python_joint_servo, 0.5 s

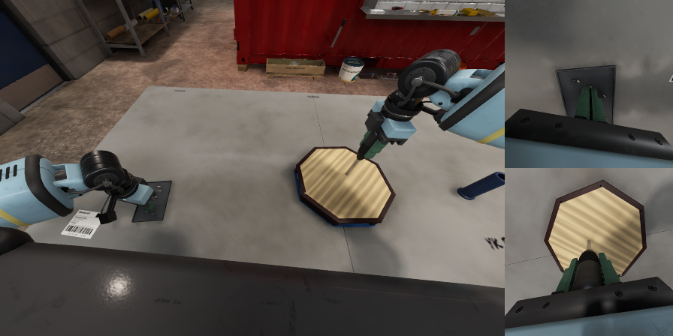R joints 115 49 -86 93 -92 93 -47, 548 -298 176, 1 -1 -100, -100 -1 -1, 36. L joints 72 74 -68 121 -112 78 -142, 379 365 15, 0 0 -100, 15 99 0, 2. Torso joints 403. Base. Head 5 54. Camera 187 6 538, 59 5 -81, 9 -100 0
right.servo_j([2.009, 0.862, -1.496, 1.621, -1.601, 1.619, -0.824])
right.gripper.move(0.036)
left.servo_j([1.260, 1.295, -1.191, 2.115, -1.946, 1.356, -2.474])
left.gripper.move(0.002)
torso.move(0.403)
base.move(0.000, 0.000, 0.000)
head.move(0.086, 0.944)

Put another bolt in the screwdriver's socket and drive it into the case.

right.servo_j([1.745, 0.816, -1.103, 1.625, -1.778, 1.818, -0.846])
right.gripper.move(0.000)
left.servo_j([1.326, 1.305, -1.251, 2.122, -1.931, 1.347, -2.467])
left.gripper.move(0.000)
torso.move(0.399)
